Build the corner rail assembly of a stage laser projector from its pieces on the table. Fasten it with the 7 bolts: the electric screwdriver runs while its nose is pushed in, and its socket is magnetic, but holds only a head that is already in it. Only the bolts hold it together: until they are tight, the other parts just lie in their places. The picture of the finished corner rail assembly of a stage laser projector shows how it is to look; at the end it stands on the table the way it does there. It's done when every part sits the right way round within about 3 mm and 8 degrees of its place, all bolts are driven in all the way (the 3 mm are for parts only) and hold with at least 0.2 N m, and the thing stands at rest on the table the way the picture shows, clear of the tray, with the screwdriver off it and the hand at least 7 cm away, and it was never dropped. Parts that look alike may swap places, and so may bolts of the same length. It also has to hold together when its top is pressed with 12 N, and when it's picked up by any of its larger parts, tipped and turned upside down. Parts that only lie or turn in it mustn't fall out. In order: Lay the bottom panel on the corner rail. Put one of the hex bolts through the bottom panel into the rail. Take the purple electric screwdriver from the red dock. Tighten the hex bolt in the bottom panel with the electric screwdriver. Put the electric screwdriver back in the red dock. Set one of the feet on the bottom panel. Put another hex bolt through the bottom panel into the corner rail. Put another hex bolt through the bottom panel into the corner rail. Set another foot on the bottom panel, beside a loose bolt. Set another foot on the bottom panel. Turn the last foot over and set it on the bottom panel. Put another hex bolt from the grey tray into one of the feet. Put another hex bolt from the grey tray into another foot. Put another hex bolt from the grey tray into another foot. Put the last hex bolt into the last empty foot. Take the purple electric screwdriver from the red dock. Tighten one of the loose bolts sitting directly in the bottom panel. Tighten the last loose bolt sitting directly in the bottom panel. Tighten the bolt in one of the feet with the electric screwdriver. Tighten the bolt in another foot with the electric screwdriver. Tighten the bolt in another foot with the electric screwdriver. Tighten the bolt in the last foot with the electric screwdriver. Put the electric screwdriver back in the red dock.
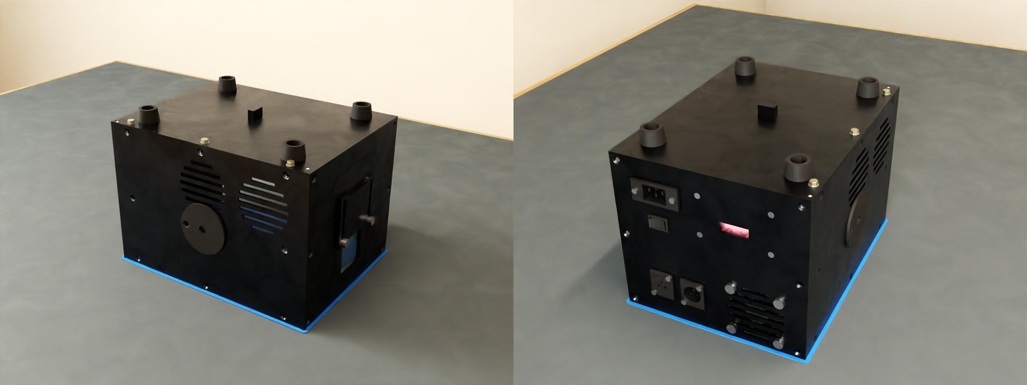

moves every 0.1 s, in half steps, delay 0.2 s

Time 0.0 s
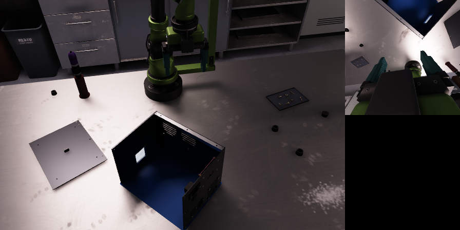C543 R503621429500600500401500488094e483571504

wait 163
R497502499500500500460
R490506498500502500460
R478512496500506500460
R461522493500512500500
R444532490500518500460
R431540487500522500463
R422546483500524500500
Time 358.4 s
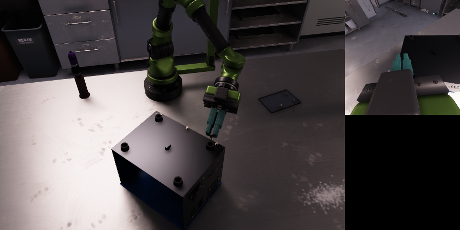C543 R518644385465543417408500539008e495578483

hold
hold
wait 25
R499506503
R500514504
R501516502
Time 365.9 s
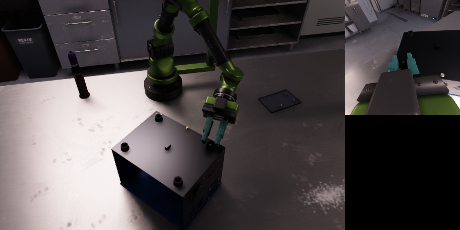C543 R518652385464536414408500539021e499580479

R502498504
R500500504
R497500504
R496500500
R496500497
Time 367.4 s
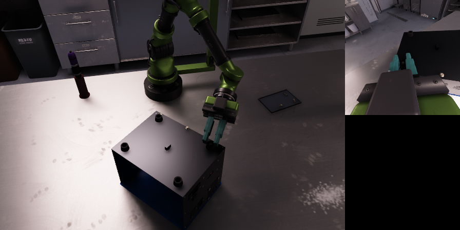C543 R518652386464536414408500539021e499580479

hold
hold
hold
R500498500
R502494499
R502486499
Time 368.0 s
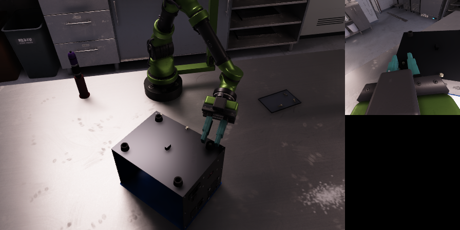C543 R518652386464536414408500539028e499580479

R500472500
R499462498
R500468500
R500478500
hold
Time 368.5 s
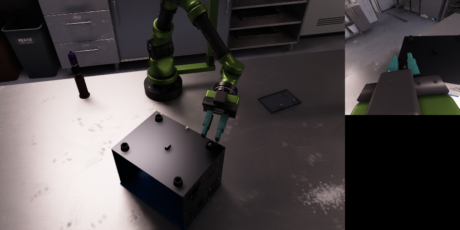C543 R518645385464536414408500539028e497579482

hold
R500500500
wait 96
R504500503500498500486
R513502507502494499500
R526502516508486498500
R545502527513476496500
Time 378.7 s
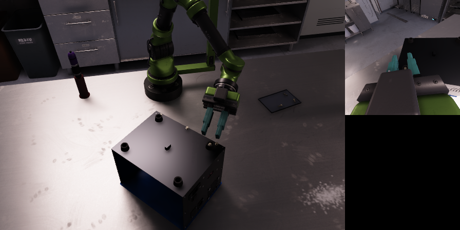C543 R518643386465537414408500538028e496578483

R561502537518466496500
R574504546521456496500
R581504551523452497500
R585502554527450500500
R586504555526450503500
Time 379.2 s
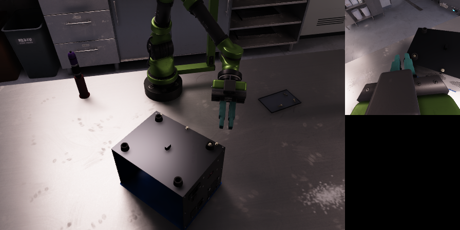C543 R532644394489549413401500512014e492575491

R583508559524450504500
R580514563523450506500
R575520565522450509500
R572528569523452511500
R571536570522452513500
